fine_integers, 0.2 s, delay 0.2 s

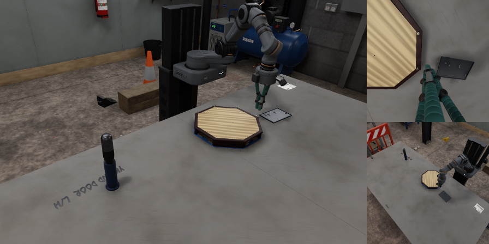R 532 -23 80, -1 -1 -100, -74 68 0, 6. Base. Camera 1182 -1118 715, -63 58 -52, 66 75 4
53206,-2258,7987,12610,-28697,42,608,0,0,0

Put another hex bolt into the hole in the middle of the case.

55843,6540,7654,7940,-30373,-14,4,0,1,0
